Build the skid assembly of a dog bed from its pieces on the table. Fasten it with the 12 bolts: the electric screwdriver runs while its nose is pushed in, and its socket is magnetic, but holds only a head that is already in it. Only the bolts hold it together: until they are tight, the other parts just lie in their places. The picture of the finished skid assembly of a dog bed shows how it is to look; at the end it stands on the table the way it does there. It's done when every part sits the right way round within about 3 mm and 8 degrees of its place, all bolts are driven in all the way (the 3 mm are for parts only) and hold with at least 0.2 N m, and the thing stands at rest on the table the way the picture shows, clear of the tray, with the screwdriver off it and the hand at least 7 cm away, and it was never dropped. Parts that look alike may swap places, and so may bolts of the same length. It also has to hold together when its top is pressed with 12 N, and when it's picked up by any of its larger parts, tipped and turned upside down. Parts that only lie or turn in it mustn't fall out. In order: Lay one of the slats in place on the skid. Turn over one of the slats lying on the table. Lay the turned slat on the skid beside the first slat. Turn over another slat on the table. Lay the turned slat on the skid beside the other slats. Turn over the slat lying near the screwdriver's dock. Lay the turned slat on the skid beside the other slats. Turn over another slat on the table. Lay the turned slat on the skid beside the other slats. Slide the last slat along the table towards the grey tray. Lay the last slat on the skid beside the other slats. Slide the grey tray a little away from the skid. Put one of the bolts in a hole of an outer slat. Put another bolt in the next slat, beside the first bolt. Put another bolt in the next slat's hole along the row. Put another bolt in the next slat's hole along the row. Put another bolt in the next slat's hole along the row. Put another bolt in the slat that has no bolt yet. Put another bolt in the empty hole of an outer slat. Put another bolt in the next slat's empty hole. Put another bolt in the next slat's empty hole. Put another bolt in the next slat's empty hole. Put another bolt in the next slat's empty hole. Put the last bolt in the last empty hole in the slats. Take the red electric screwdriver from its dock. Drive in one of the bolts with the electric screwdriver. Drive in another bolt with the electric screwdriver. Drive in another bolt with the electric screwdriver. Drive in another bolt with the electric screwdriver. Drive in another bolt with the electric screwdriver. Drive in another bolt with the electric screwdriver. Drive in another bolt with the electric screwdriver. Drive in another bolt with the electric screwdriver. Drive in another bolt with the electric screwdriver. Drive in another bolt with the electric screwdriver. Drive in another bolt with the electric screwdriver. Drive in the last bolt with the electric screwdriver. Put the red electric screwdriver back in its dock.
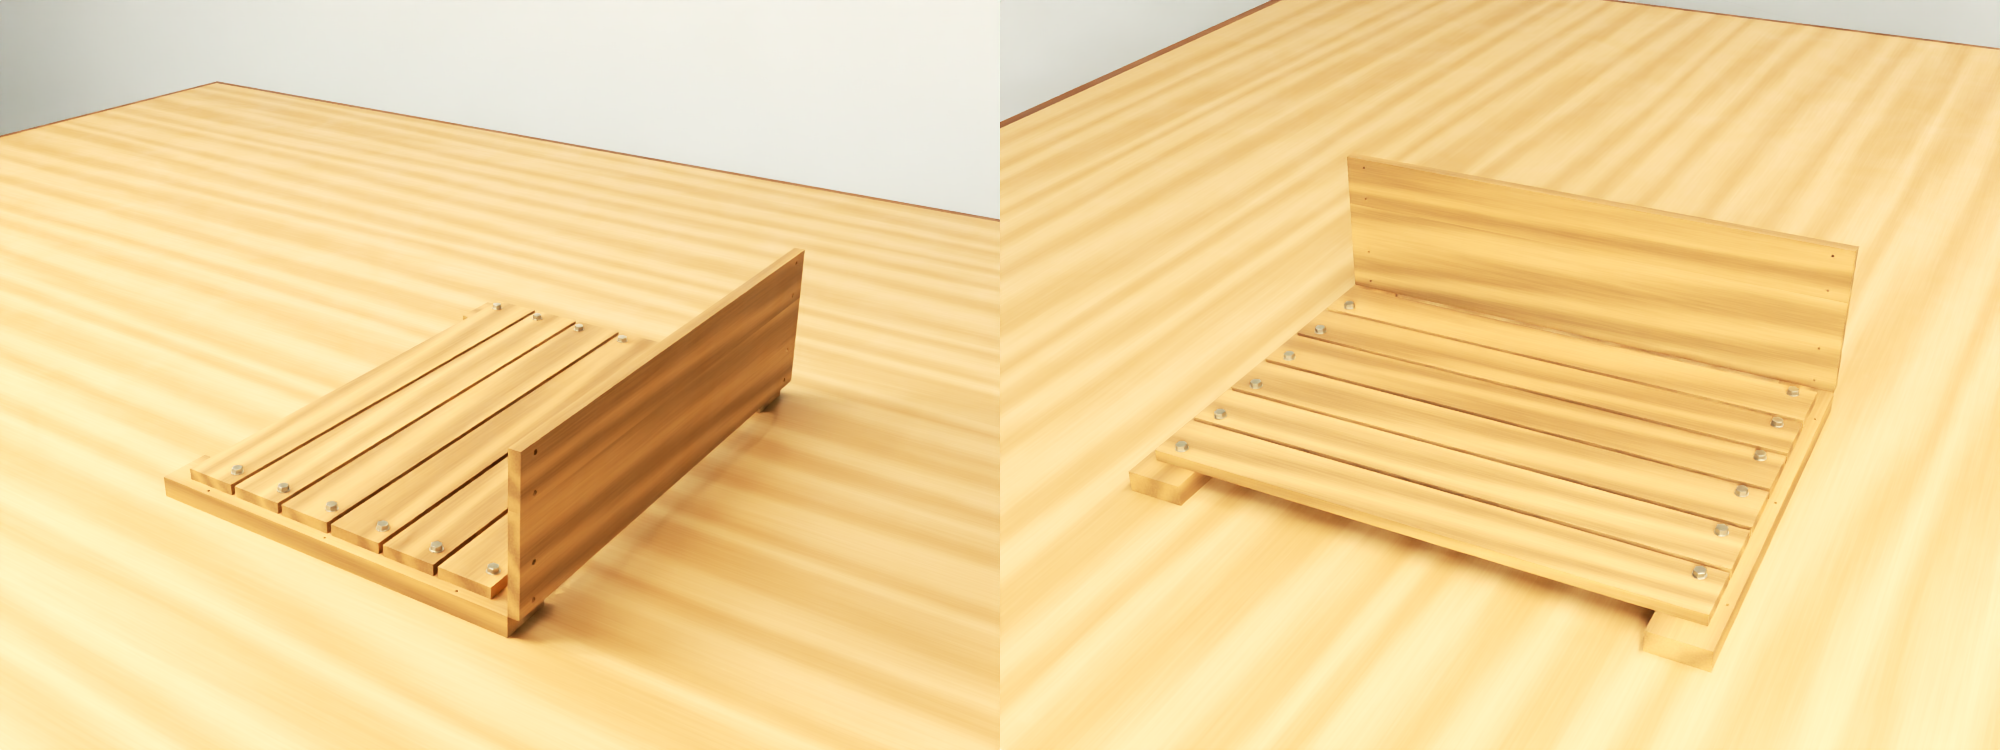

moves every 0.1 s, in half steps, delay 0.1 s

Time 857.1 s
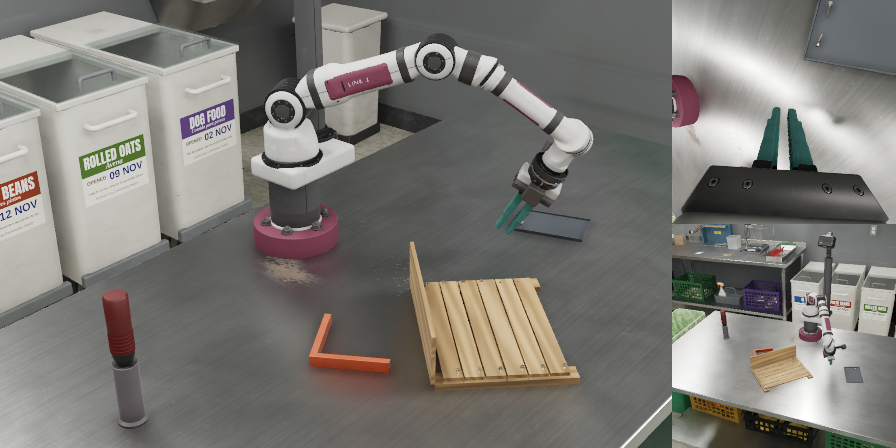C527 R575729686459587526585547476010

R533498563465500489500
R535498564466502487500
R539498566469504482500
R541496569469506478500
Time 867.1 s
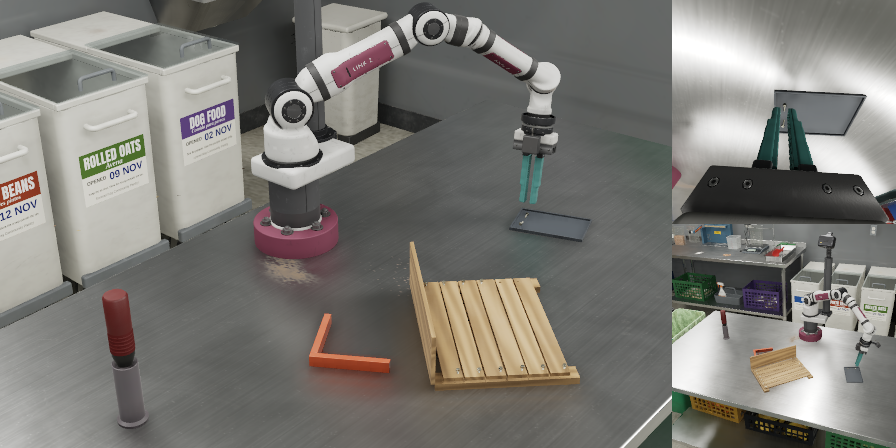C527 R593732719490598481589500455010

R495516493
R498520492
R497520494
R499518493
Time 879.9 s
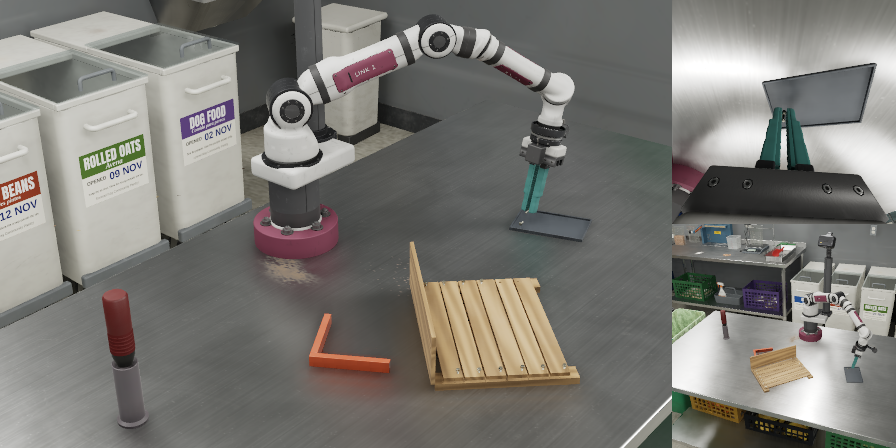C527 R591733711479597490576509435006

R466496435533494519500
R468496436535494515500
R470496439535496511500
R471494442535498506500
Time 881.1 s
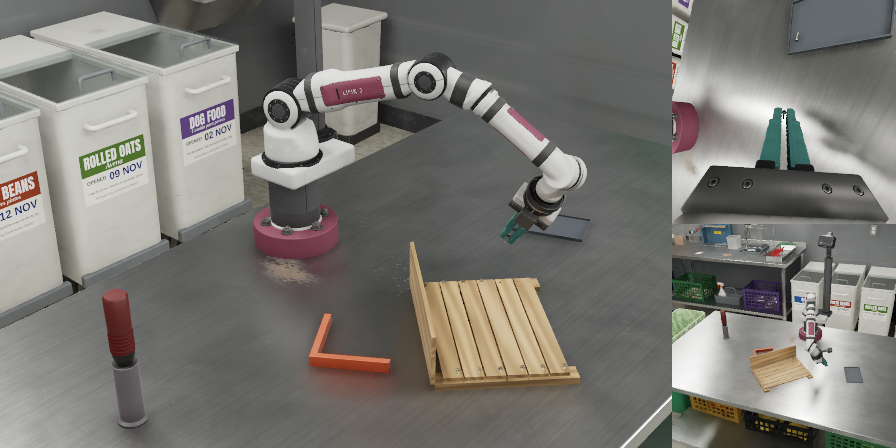C527 R575730675474577558580551467006

R484494452529506477500
R488494452525506475500
R487494454525508473500
R487492454523508472500
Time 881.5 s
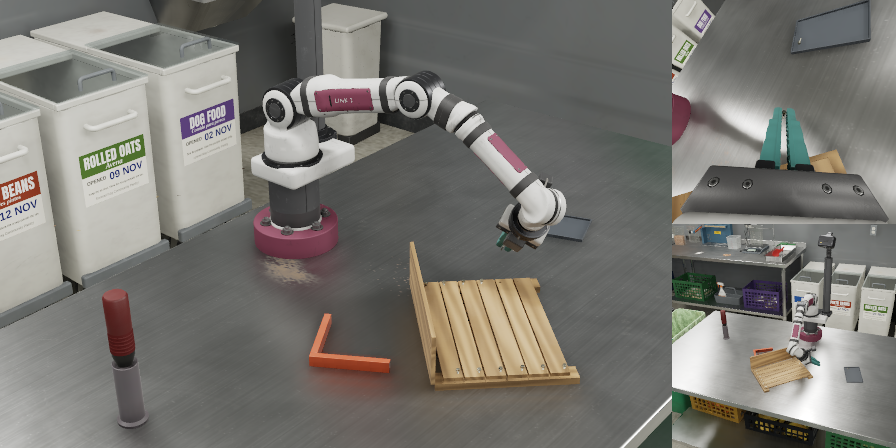C527 R572728665490566574586543473006

R488492452521510471500
R490492453518510469500
R489494455516510468500
R487494454514512467500
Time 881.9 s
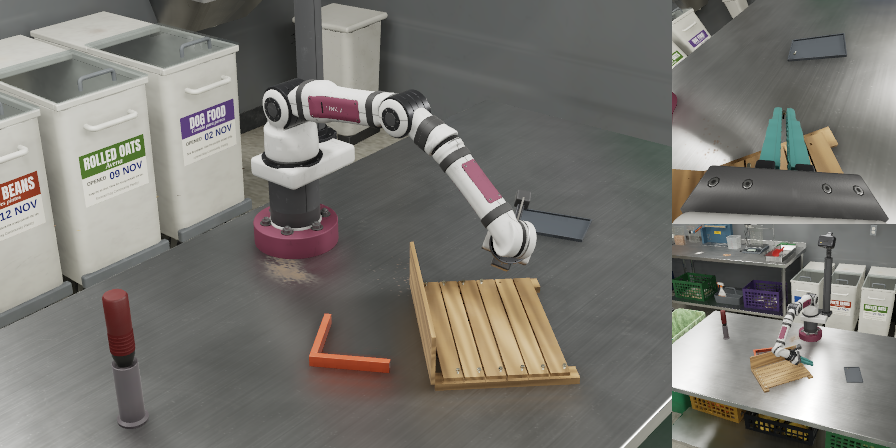C527 R570727656509554583592527473006

R487494454512512467500
R488496456508512470500
R493506471507510476500
R497518485505508482500
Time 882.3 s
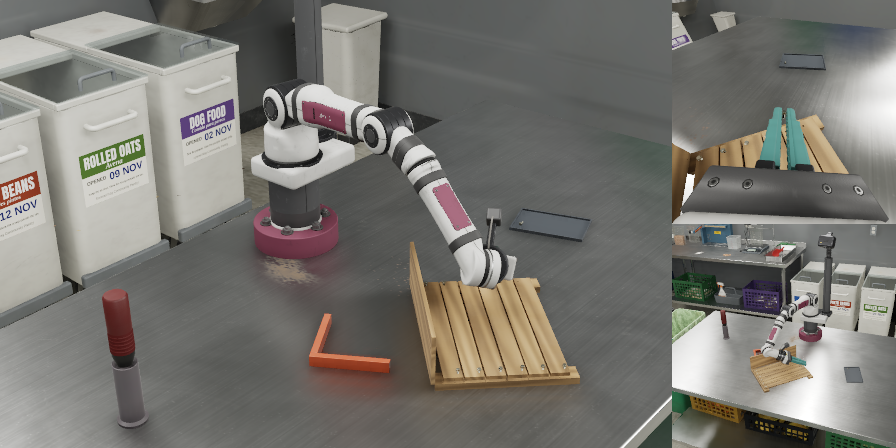C527 R568725646528543586594508466006

R501524498501504489500
R505522507
R504516509
hold
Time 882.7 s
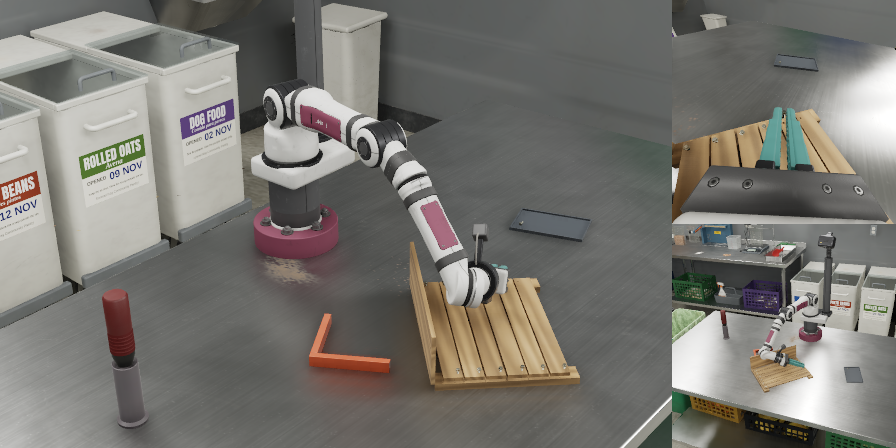C527 R568729645534538586593500463006

hold
hold
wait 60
R500504500498500499500
R501508498
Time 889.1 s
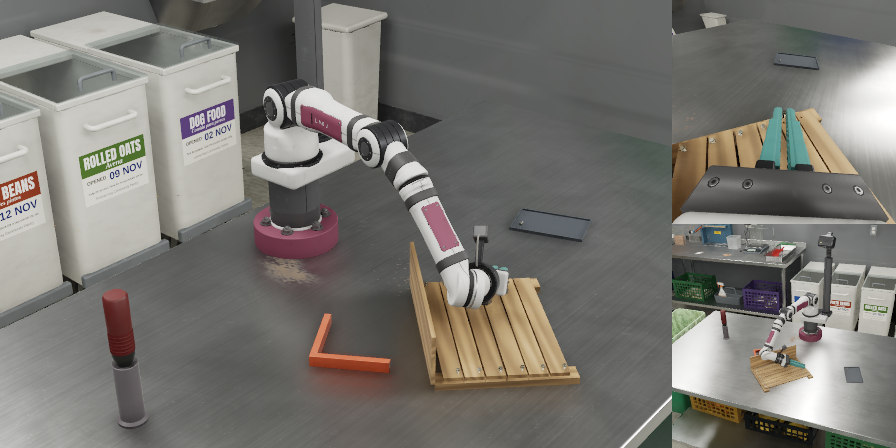C527 R568730645534539586593500463006

R503510499497500498500
R502508501
R500506500
R498506499
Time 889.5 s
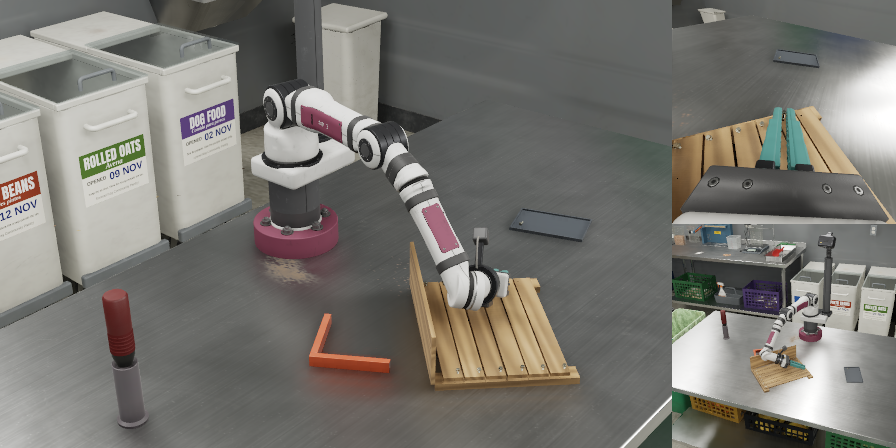C527 R568732645535540585593498463006

R500506500
R500506500
R500506500
hold
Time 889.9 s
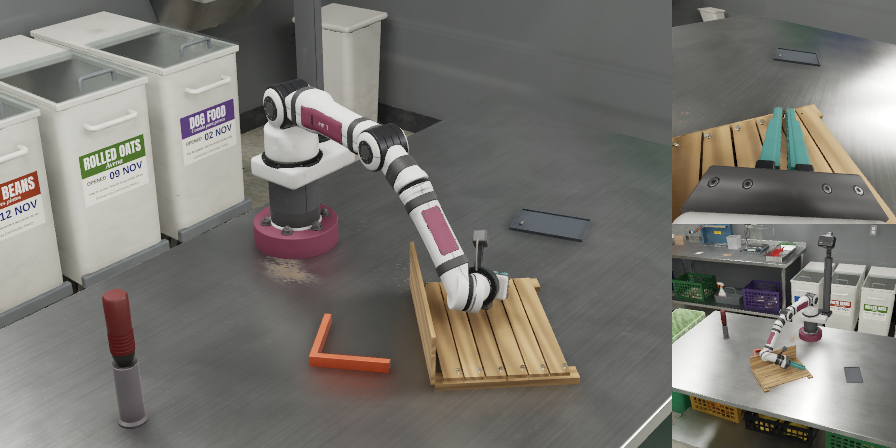C527 R568733645535540585593498463006

R500502500
hold
hold
hold
hold
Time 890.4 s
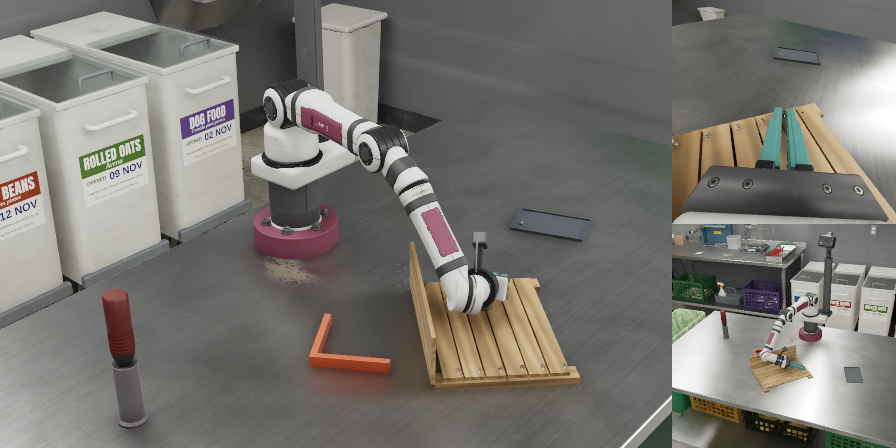C527 R568734645535540585593498463006

hold
hold
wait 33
R500500500500500500514
R500500500500500500504
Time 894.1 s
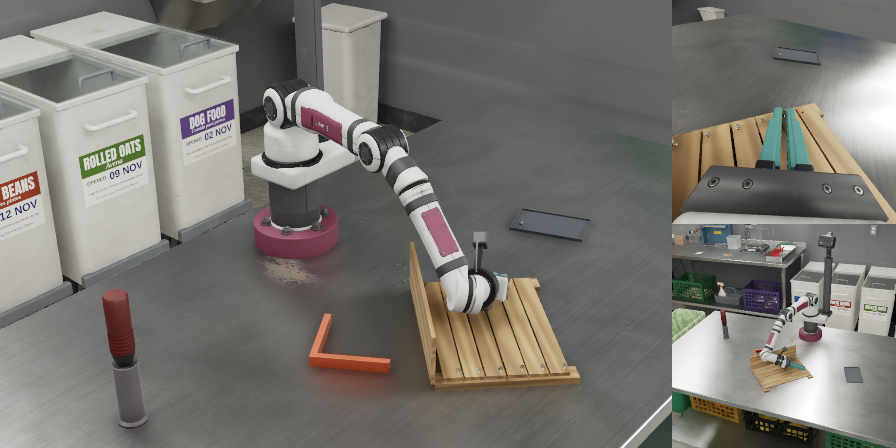C527 R568734645535540585593498463006

R499494497
R496480491
R495470493495496497500
R501478507487486490500
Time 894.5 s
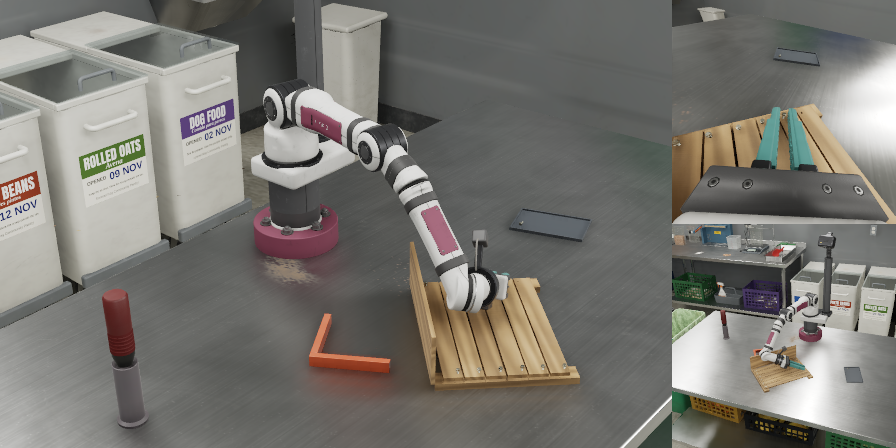C527 R568732644535540585593498463010

R508490523481476485500
R511496529479472484500
R510500531479472481500
R509500533479472481500
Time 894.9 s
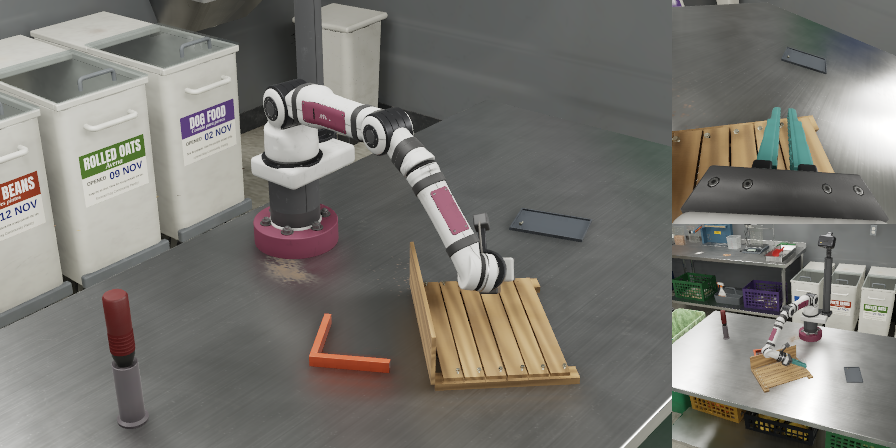C527 R569729648527547584596486477010

R509500533479472481500
R507500532480472482500
R506500531480470482500
R506500531481470480500
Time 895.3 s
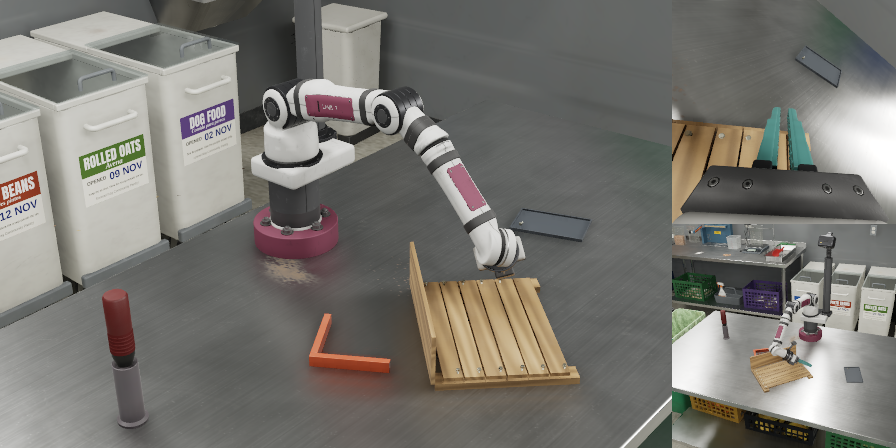C527 R571729655518557580596470500010

R507500532481470480500
R508502530483470481500
R507502529483470481500
R507500529483470481500
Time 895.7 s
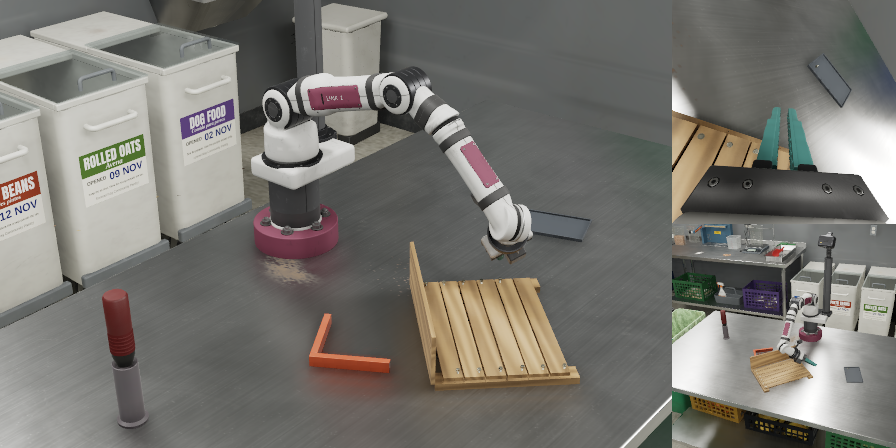C527 R573729661509566575588459525010

R507500529485468482500
R507500529485468482500
R508500527485468482500
R506500526486468480500
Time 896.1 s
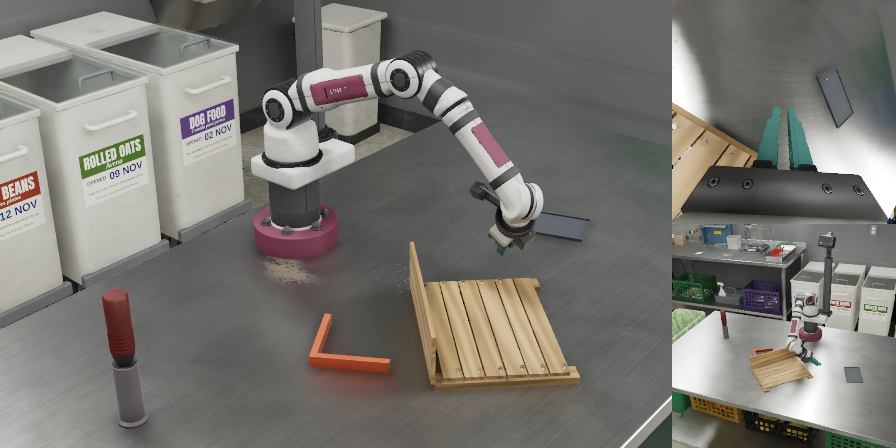C527 R574729667503572569575453546010

R508500527488468481500
R507500529488468481500
R508500527487468483500
R508500527488468481500
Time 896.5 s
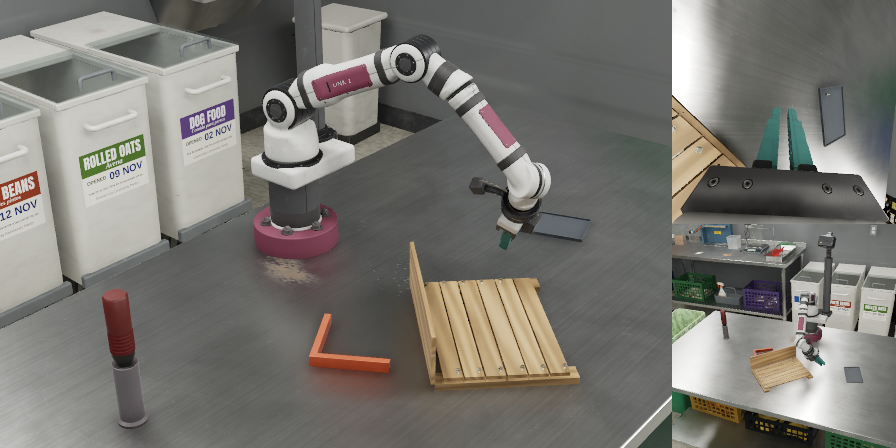C527 R576729674498580560552449569010

R509500526488468481500
R509498526488466481500
R509498526488466481500
R509500526489466482500
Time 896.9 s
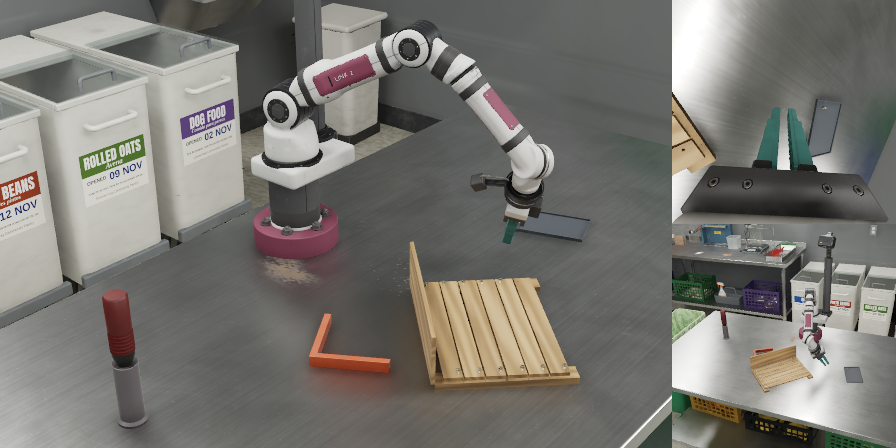C527 R577729679496586551527451583010

R509500526489468482500
R509498526489466482500
R510498527489466482500
R510498527489466482500
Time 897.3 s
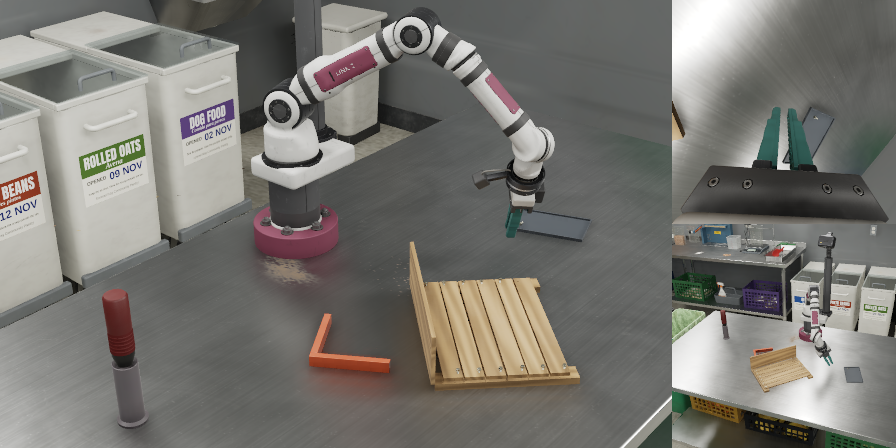C527 R579729685496590543499457590010

R510498527489466482500
R511498525489466482500
R511498525490466485500
R512498527490466485500
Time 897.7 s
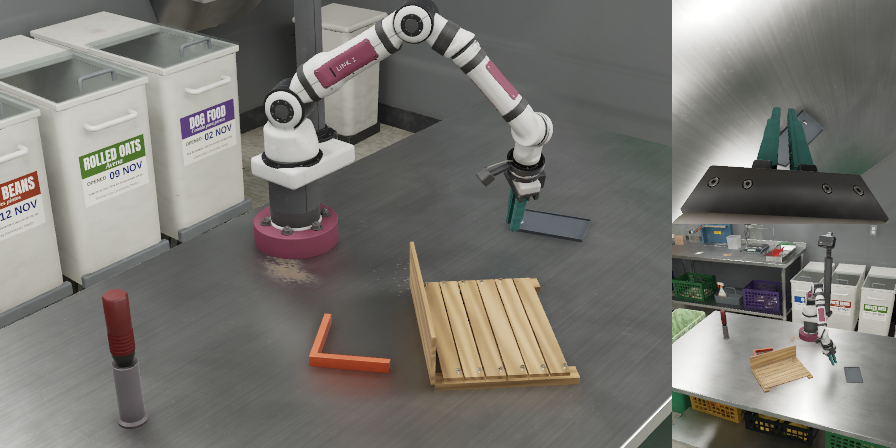C527 R580729690498593536475465590010

R512500527491466483500
R510498527491466483500
R510496527491466483500
R511496529491464483500
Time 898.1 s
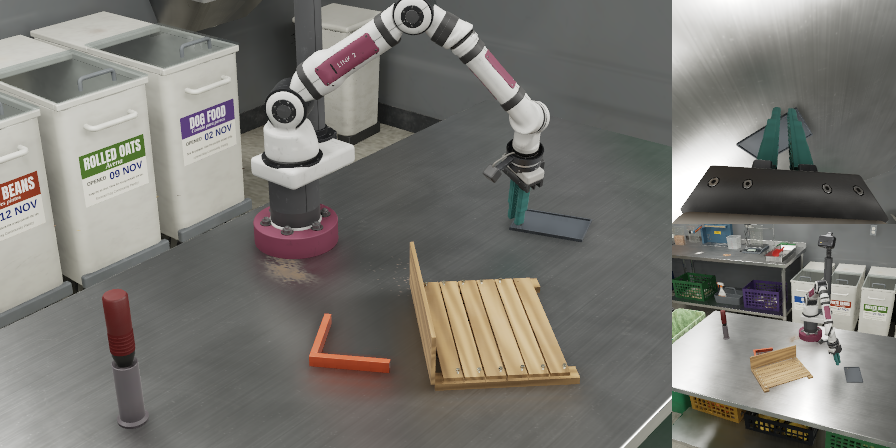C527 R583728697501596528447477582010

R510498531491464483500
R512496532491466483500
R512498532491466483500
R511498529490468485500
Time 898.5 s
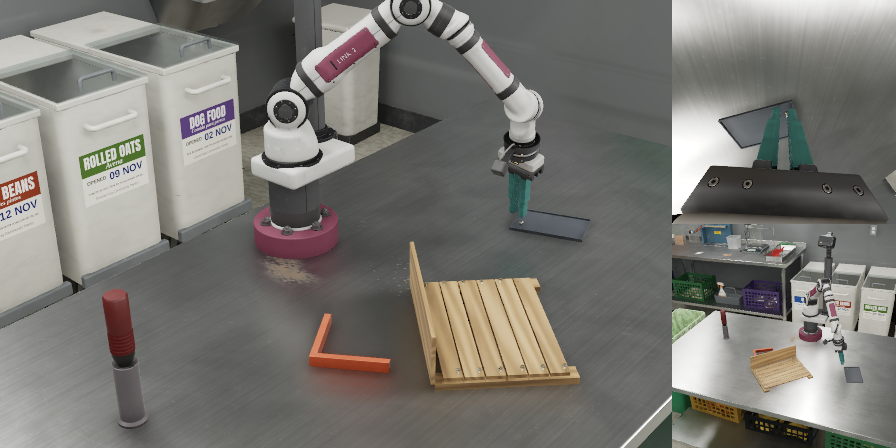C527 R585728703506597522426490566010

R509504526493474489500
R506518517497484494500
R504526509499494497500
R502518504
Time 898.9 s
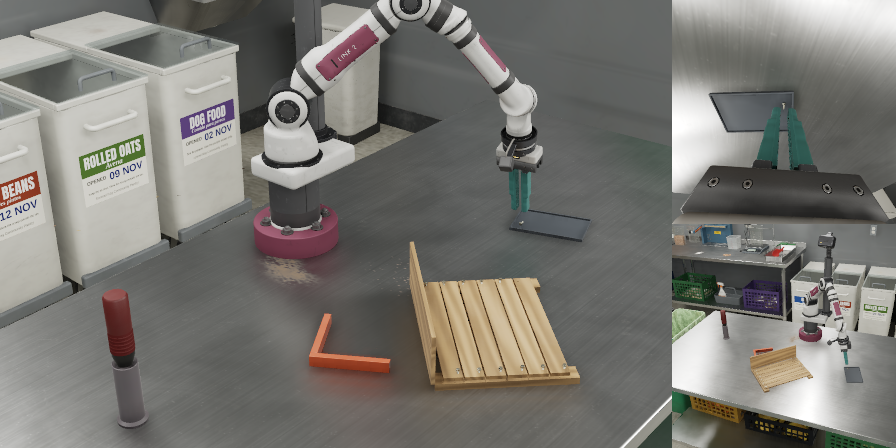C527 R586729708510598518414499551010

R502506501
hold
hold
hold
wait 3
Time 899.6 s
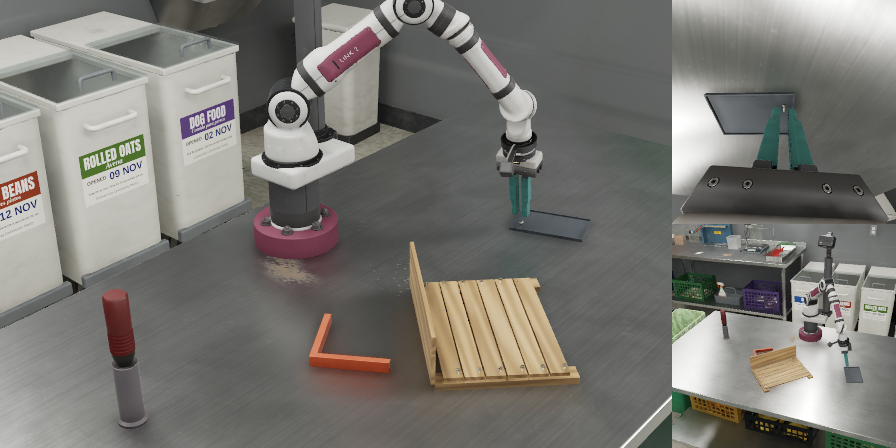C527 R587732709511598518414500551010

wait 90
R501506503
R503510506
R505516507
R505520507
R502520508
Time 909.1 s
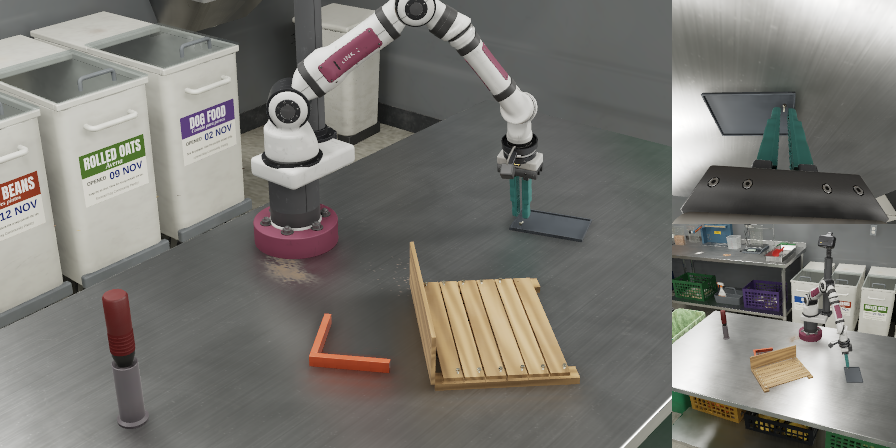C527 R587733710511598518414500551010

R505518507
R509512500
R512506495
R510500494
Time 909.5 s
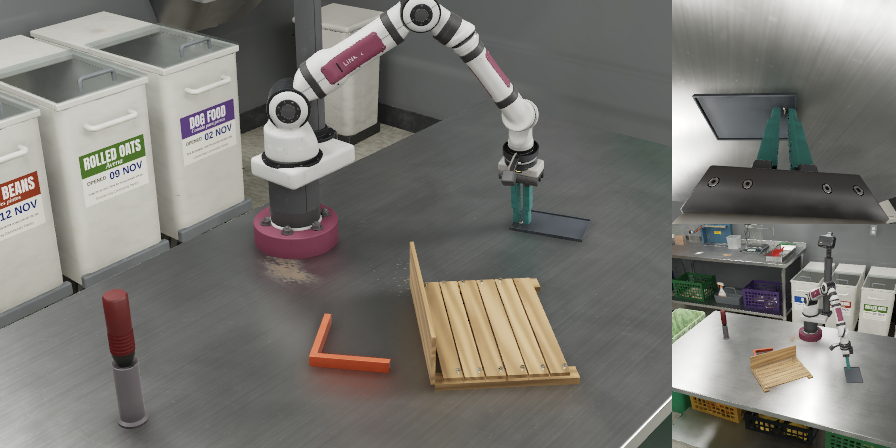C527 R588737711511598518414500551010

R507500495
hold
hold
hold
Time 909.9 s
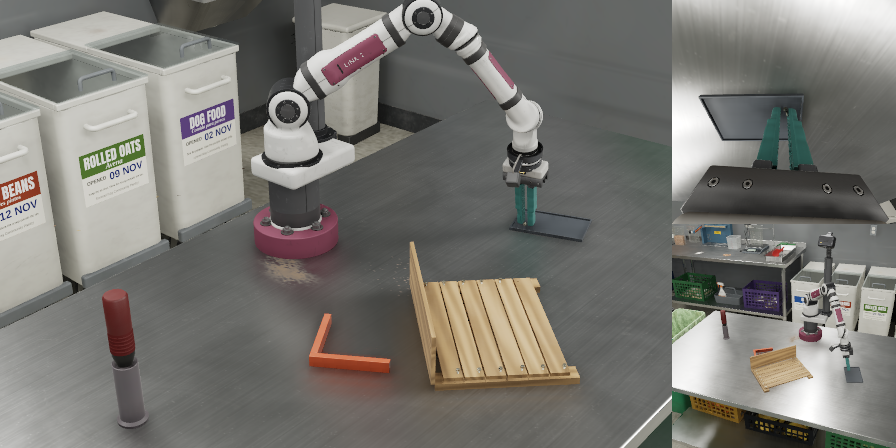C527 R590737710511598518414500551010

hold
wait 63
R500500500500496500500
R498500499500490500500
R498500499500482500500
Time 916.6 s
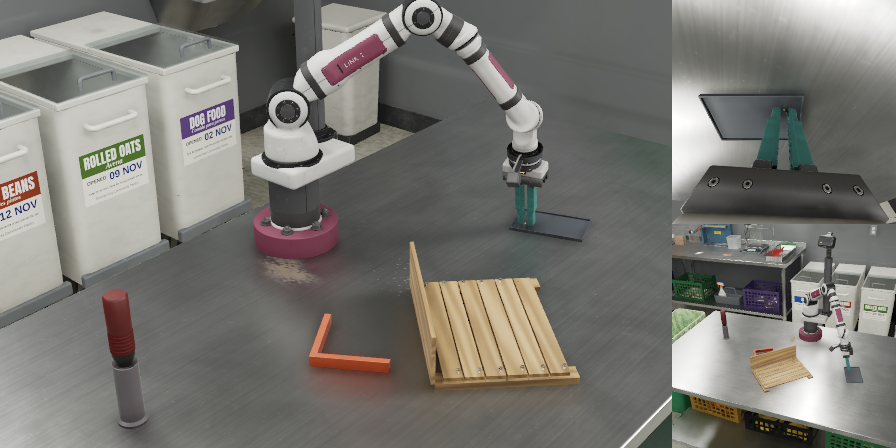C527 R590737710511598519413500550010

R498500499500478500500
R498500499500476500500
R498500499500476500500
R500500500500476500500
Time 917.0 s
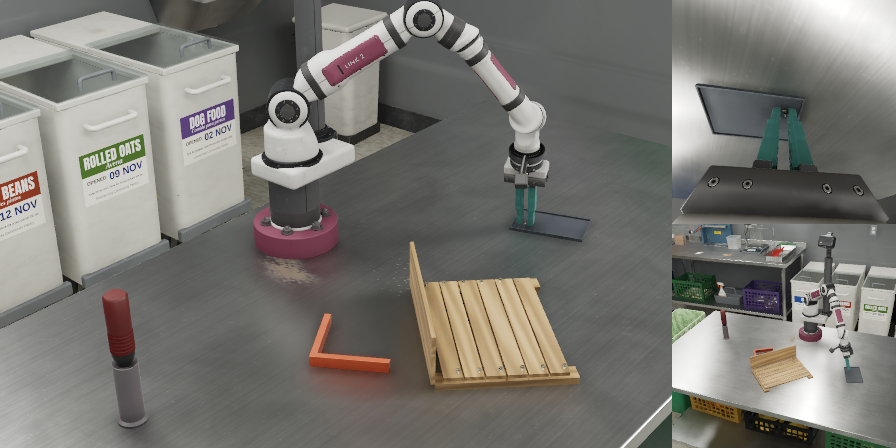C527 R589737709507598520406500535010

R500500500500478500500
R498500499500482500500
R498500499500486500500
R498504499
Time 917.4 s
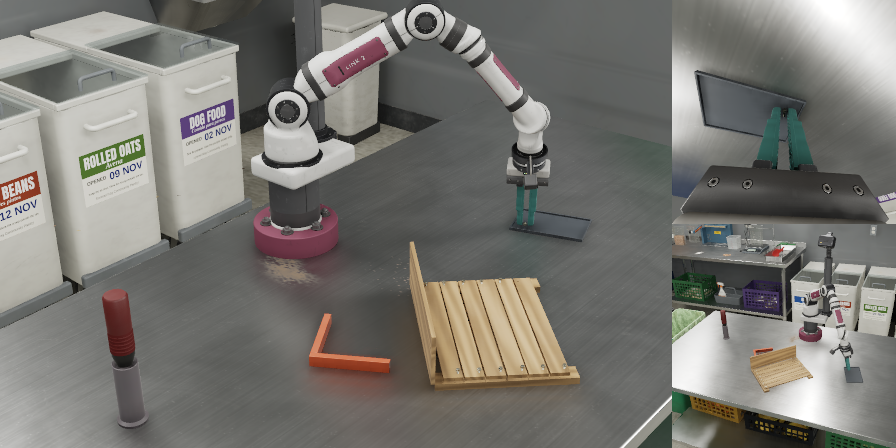C527 R589737709504598521402500520010

R500508500500498500490
R500506500
hold
R500502500
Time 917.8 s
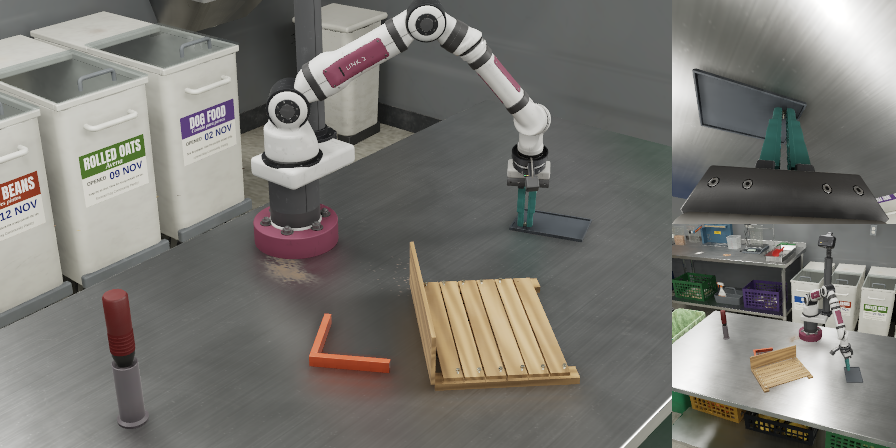C527 R589738709504598521402500518006

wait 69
R500492500
R499474497
R494470485493498505500
R485482466483496513500
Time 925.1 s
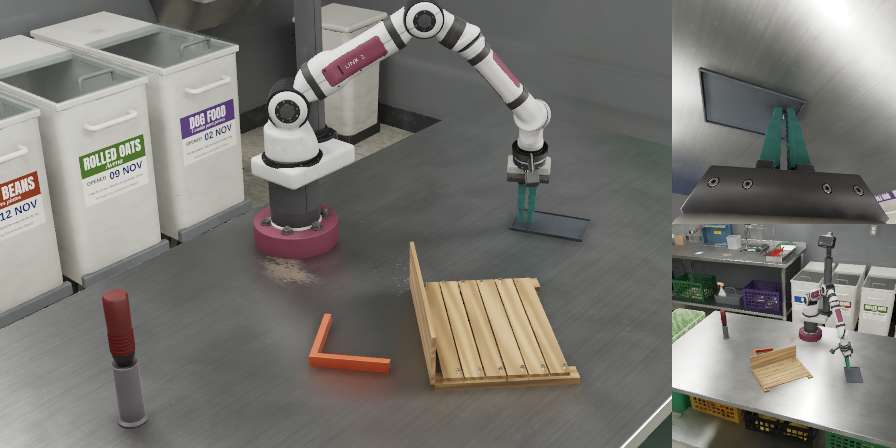C527 R589735709504598521402500518006

R479494451473494519500
R479498440468494521500
R482498435464496519500
R483498433462498518500
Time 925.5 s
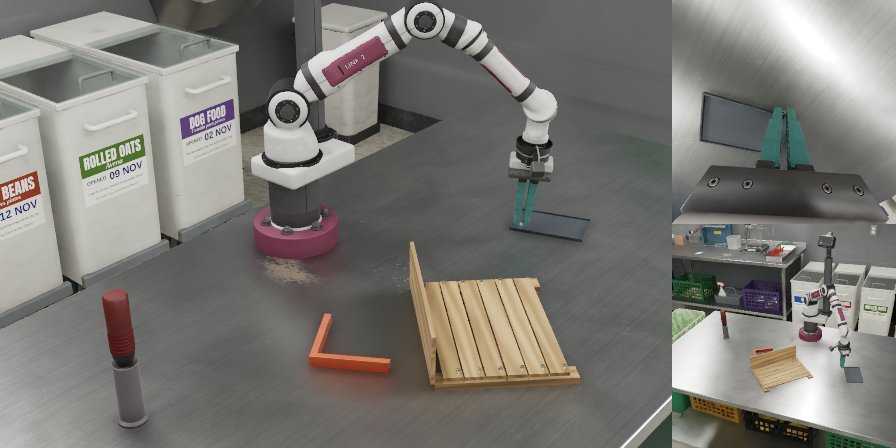C527 R585733698491600502402491515006

R485496434462500515500
R484496436462500515500
R485494437460500514500
R489492439459502511500
